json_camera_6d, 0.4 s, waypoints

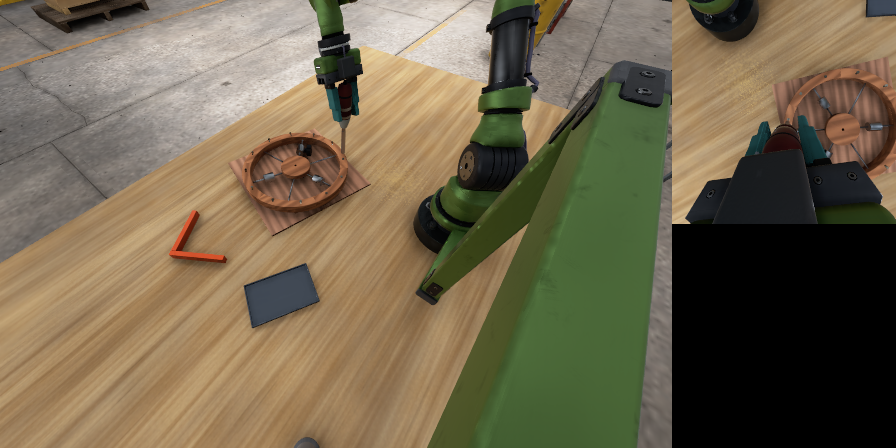R 24 -275 595, 20 77 61, -86 44 -28, 39. Camera 534, 0 -55 -83
{"arm": {"position": [0.024, -0.275, 0.595], "rotation": [0.479, 0.466, -0.744, -0.855, 0.438, -0.277], "gripper": 0.039}}

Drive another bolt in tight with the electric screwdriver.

{"arm": {"position": [0.011, -0.300, 0.599], "rotation": [0.227, 0.555, -0.801, -0.969, 0.213, -0.126], "gripper": 0.029}}
